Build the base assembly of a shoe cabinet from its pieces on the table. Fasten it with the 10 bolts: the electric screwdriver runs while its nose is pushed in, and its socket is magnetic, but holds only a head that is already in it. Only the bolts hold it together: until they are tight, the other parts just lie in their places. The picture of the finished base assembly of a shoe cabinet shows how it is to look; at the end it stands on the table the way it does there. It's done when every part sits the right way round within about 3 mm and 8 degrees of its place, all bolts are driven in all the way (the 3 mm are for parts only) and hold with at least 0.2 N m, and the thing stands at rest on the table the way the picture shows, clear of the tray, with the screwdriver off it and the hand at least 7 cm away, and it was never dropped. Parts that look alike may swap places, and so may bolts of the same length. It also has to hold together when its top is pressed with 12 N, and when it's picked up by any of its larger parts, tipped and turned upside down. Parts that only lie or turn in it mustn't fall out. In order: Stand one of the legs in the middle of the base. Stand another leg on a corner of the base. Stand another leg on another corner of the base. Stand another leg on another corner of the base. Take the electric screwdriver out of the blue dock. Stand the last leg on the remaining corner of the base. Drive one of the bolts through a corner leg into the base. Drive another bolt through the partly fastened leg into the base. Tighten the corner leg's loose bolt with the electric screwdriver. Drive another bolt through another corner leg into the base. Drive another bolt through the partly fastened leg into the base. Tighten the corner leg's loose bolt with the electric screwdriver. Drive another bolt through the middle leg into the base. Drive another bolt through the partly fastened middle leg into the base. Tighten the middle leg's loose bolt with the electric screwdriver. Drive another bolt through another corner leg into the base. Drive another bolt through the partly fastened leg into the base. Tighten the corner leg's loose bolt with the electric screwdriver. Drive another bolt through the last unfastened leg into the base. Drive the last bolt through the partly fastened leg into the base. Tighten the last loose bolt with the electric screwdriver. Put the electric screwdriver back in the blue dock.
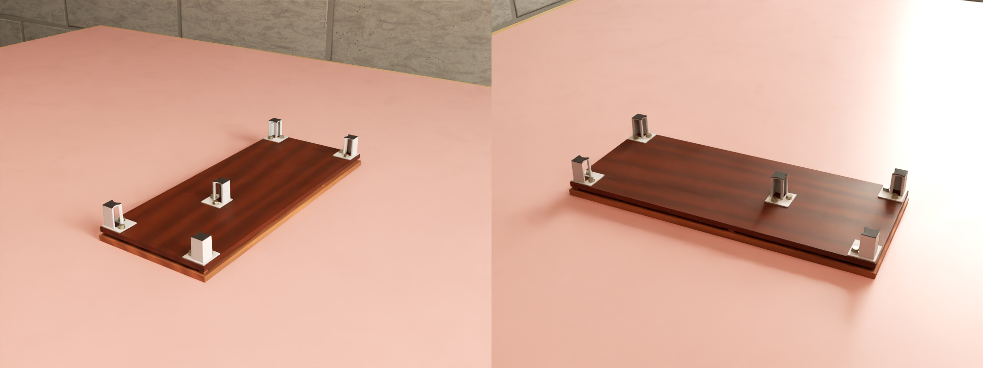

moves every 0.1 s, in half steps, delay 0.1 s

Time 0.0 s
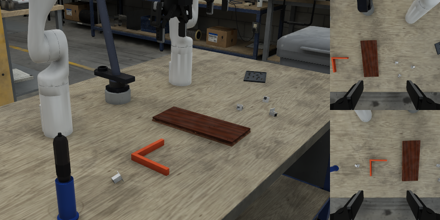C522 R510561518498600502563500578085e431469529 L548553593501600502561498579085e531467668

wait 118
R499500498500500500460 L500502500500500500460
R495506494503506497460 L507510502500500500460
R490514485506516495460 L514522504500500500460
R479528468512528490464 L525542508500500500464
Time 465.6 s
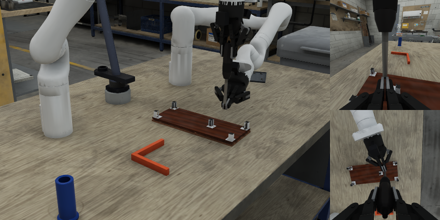C522 R554580554503600502573500432028e477485539 L552621558458527413409496542001e627573689

hold
hold
hold
L500500500500500500514
L500500500500500500504
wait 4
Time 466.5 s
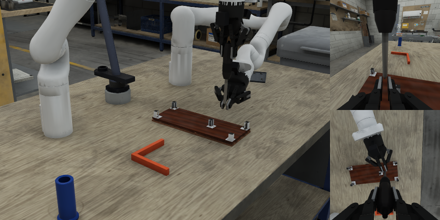C522 R554580554503600502573500432028e477485539 L552621558458527413409496542010e627572689

hold
L501500502
L502500506
R499500498 L509498518501500502500
R496504498 L515496531504498505500
R488516494 L525496550513492516500
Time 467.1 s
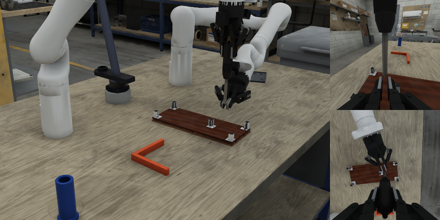C522 R553580554503600502573500432028e477485539 L554621561458527413409495542010e626574695

R478528492 L527494565521486526500
R471542490 L537492578531478539500
R472546491 L538492588540470550500
R478544495 L542492590544464554500
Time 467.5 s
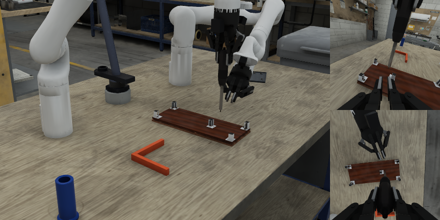C522 R549588552503600502573499432028e474483537 L561619575463534414409468527010e620563714

R485534497 L540494591545462556500
R492522499 L541496593544458557500
R496516498 L541496593542454558500
R498510501 L541498593541452557500
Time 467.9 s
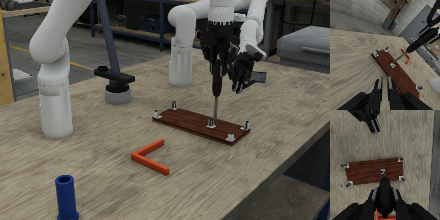C522 R546595552503600502573499432028e474483537 L570617593471547417429431485010e607542731

R498508501 L541498593538450554500
R501504502 L541502593537446552500
R500502500 L543504591536444551500
R500500500 L543504591535440549500
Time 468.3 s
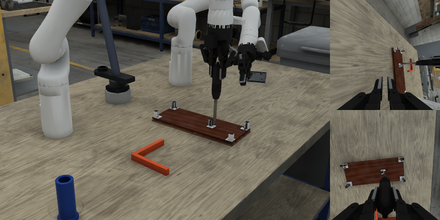C522 R546597552503600502573500432028e474484537 L580617612481560422474421445010e589521740

L544504593533438548500
L543506594529436546500
L546506594527434543500
L546508594526432541500
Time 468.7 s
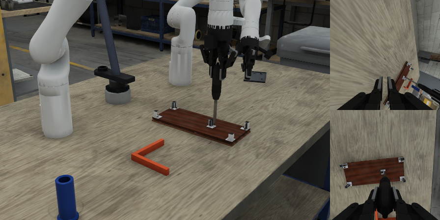C522 R546597552503600502573500432028e474484537 L590619632492572431530436430010e572502737

L544508593524430540500
L544510593523428538500
L543510594521428535500
L541510593518426532500
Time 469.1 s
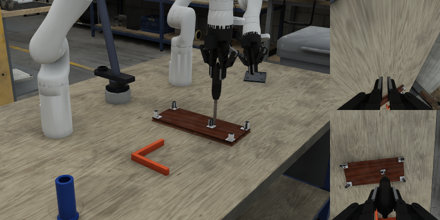C522 R546597552503600502573499432028e474484537 L599621653503582442578462451010e562489727

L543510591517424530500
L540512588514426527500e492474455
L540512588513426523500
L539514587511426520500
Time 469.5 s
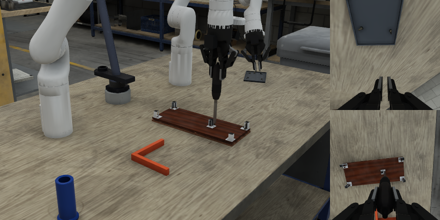C522 R546597552503600502573499432028e474484537 L608624674513589456599485499010e560483718

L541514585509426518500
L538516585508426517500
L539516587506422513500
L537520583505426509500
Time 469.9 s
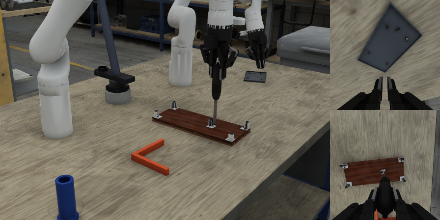C522 R546597552503600502573499432028e474484537 L616627693522593471586496551010e563482712

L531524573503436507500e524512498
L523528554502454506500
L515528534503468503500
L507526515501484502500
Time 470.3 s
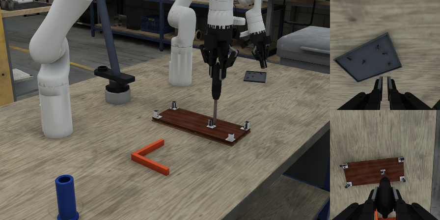C522 R546597552503600502573499432028e474484537 L621633708527595483557499582010e569485713

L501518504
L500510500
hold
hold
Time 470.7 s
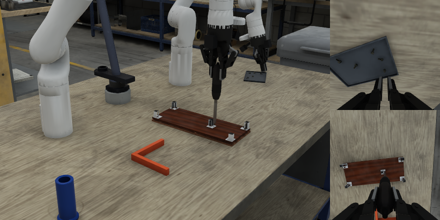C522 R546597552503600502573499432028e474484537 L621636709527595484553499585010e570487715

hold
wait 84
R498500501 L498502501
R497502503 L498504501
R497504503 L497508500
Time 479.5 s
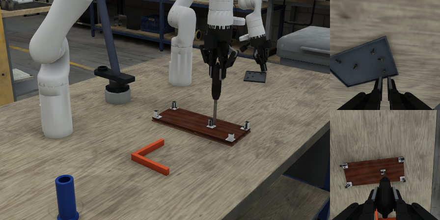C522 R546597552502600502573500432028e474484537 L621636709527595484553499584010e570487716

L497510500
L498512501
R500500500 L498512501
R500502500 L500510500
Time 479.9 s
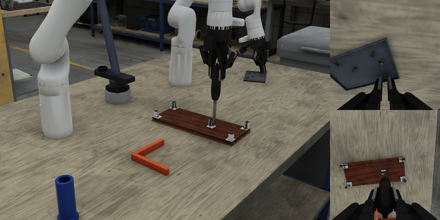C522 R545597552503600502573499432028e474484537 L621639709527595484554499584010e571489718

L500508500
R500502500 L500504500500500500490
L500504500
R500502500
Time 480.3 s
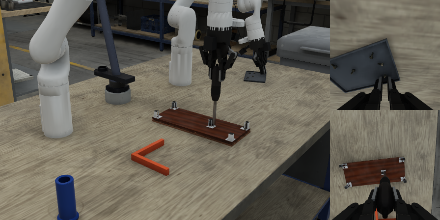C522 R546598552503600502573500432028e475484537 L621639709527595484553499584001e571489718

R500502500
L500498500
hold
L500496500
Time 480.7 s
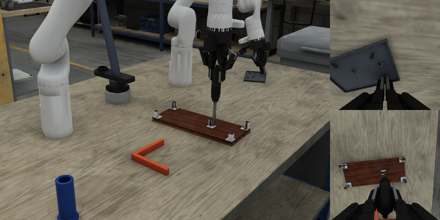C522 R546599552503600502573500432028e475484537 L621639709527595484553499584002e571489718

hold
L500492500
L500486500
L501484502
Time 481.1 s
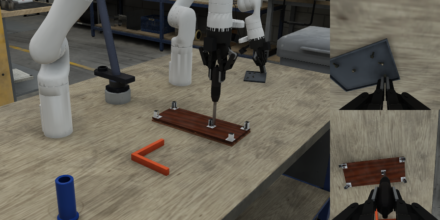C522 R545599552503600502573500432028e475484537 L621637709527595484553499584002e570488717

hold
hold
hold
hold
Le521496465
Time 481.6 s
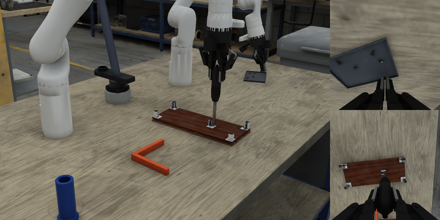C522 R546599552503600502573499432028e475484537 L621636709527595484554499584002e570487716

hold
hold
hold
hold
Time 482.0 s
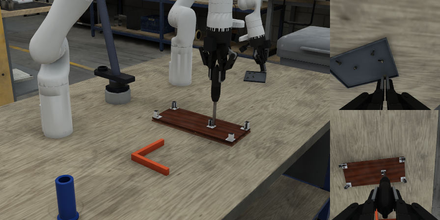C522 R546599552503600502573499432028e475484537 L621636709527595484554499584002e573486711

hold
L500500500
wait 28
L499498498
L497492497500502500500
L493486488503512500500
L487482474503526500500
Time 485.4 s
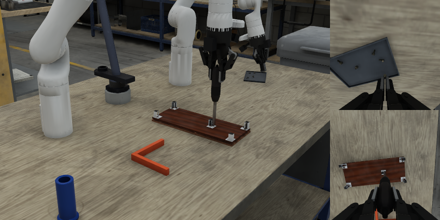C522 R545599552503600502573500432028e475484537 L620635708527595484556498583002e572485710

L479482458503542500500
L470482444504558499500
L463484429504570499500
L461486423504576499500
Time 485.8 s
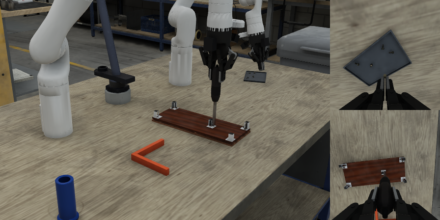C522 R546599552503600502573500432028e475484537 L615631696520595477584495554002e569482704

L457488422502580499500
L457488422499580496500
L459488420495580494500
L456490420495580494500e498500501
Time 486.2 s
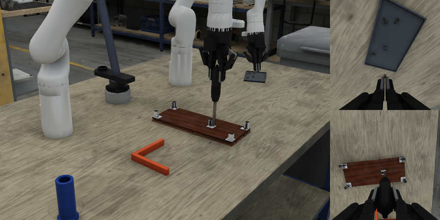C522 R546599552503600502573500432028e475484537 L607628678507595470600492498002e568480701

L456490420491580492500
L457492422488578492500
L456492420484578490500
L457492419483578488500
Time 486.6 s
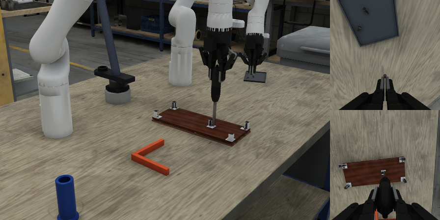C522 R546599552503600502573500432028e475484537 L598626660493592463581483443002e569481702

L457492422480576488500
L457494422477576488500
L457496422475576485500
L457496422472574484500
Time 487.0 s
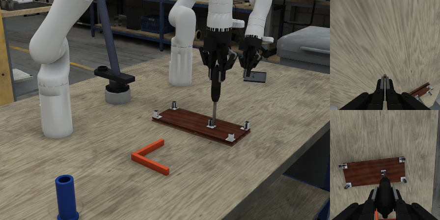C522 R545599552503600502573500432028e475484537 L588625642479588457535466413002e575485704

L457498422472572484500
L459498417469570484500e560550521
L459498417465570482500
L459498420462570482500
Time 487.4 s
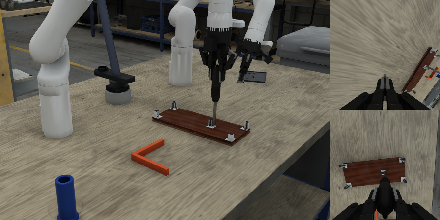C522 R546599552503600502573499432028e475484537 L577623624465581453483445418002e588495707

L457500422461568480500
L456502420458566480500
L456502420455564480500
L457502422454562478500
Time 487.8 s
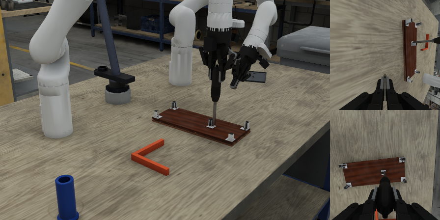C522 R546598552503600502573499432028e475484537 L567623608452572451441432457002e603511706

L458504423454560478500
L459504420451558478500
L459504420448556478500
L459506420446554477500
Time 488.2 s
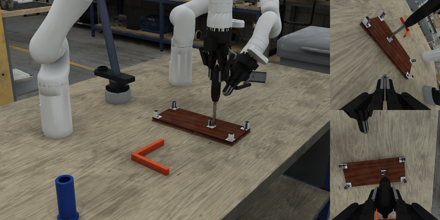C522 R546598552503600502573499432028e475484537 L557624592441563450422438513002e617531699

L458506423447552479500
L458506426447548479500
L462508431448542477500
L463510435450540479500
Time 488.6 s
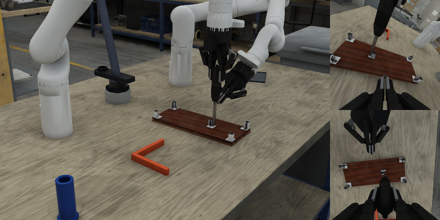C522 R545598552503600502573499432028e475484537 L548626577432554450428466560002e626555688

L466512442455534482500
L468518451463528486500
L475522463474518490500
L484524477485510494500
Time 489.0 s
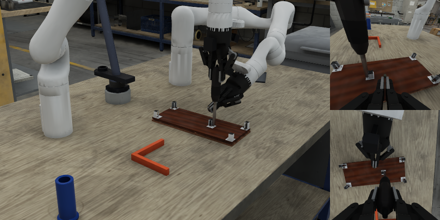C522 R546599552503600502573499432028e475484537 L542630567427548451441493580002e628573679

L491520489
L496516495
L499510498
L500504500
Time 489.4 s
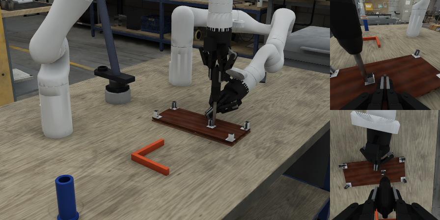C522 R545599552503600502573499432028e475484537 L540633566427547451442495581002e628577677

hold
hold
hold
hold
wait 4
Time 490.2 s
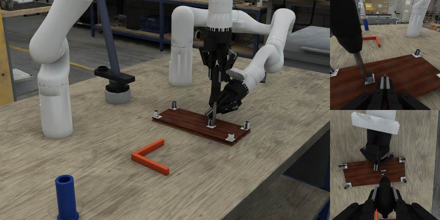C522 R546599552503600502573500432028e475484537 L540633566427547451442495581002e628577677

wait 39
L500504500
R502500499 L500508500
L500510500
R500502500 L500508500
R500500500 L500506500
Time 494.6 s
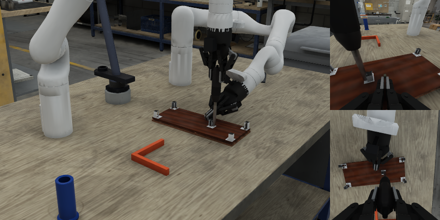C522 R546599552503600502573500432028e475484537 L540635566427547451442495581002e627578677

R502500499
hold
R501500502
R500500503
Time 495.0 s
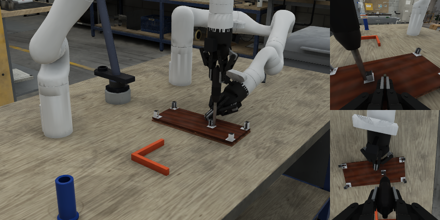C522 R546599552502600502573500432028e475484537 L540635566427547451442495581002e627578677

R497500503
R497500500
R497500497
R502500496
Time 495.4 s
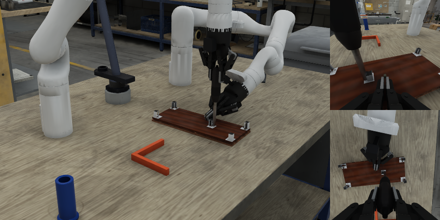C522 R545599552503600502573499432028e475484537 L540635566427547451442495581002e627578677

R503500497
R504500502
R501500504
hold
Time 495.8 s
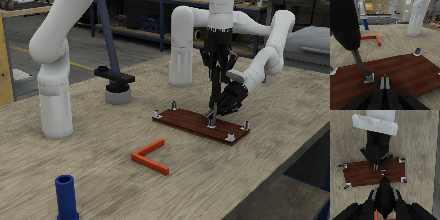C522 R546599552502600502573500432028e476484537 L540635566427547451442495581002e627578677

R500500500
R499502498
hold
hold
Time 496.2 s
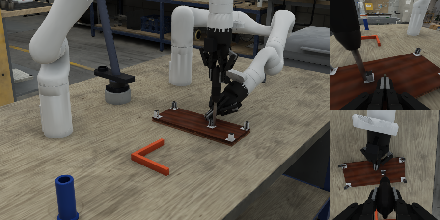C522 R546599552502600502573500432028e475484537 L540635566427547451442495581002e627578677

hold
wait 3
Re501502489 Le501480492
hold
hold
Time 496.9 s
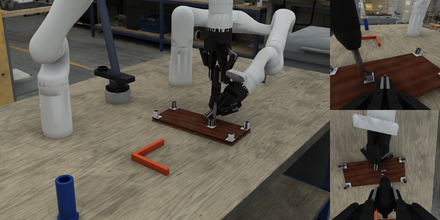C522 R546599552503600502573499432028e475484536 L540635566427547450442495581002e628576676

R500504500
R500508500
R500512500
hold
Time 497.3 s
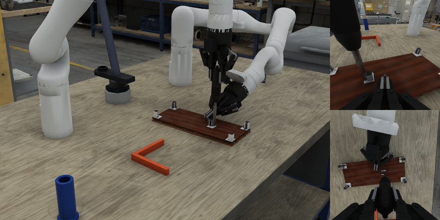C522 R546599552502600502573500432028e476485535 L540635566427547451442495581002e628576676

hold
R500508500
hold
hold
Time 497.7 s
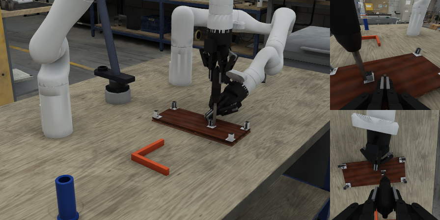C522 R546600552502600502573500432028e476485535 L540635566427547451442495581002e628576676

hold
hold
hold
hold
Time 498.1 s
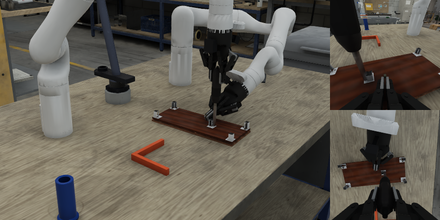C522 R546600552502600502573500432028e476485535 L540635566427547451442495581002e628576676

hold
hold
hold
hold
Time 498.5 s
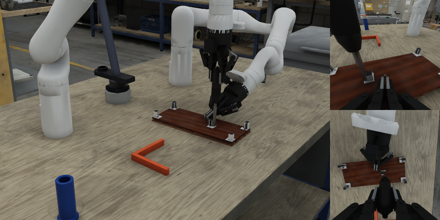C522 R546600552502600502573500432028e476485535 L540635566427547451442495581002e628576676

hold
R498500501
R498498501
hold
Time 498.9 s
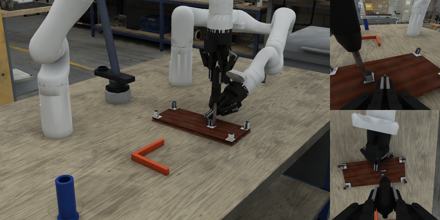C522 R546599552503600502573499432028e475484536 L540635566427547451442495581002e628576676

R500500500
hold
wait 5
R500498500
R500494500
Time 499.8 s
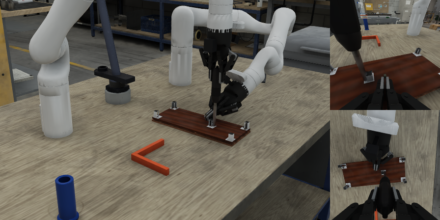C522 R546599552503600502573499432028e475484536 L540635566427547451442495581002e628576676

R500484500
R502468499
R503446500 L500500500
R503432503 L500494500
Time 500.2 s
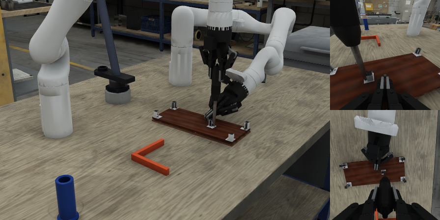C522 R546595552503600502573499432028e473483536 L540635566427547451442495581002e628576676

R496422511 L500478500
R491416520 L502460496500500497500
R484432528 L507450492502500493500
R483456529 L507446489504502492500
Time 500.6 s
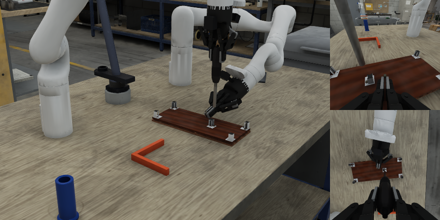C522 R544579555503600502573499432028e468480538 L541629565428548451442496581002e628567675

R483484524 L505454491504502492500
R490498516 L507468492
L502482496502500499500
R498502501
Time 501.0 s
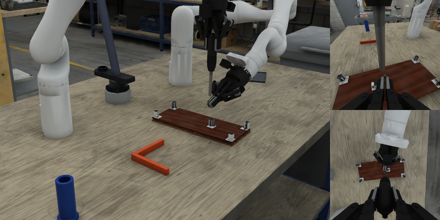C522 R542576560503600502573499432028e466479539 L542621564430553453442496582002e627557673

R500500500
hold
hold
Le497488497
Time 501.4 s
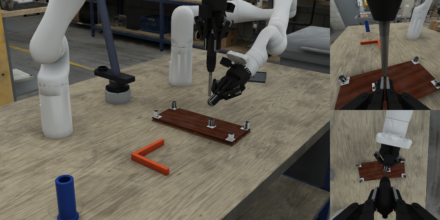C522 R542576560503600502573500432028e466479539 L542621564430553453442496582002e627557672

hold
hold
hold
hold
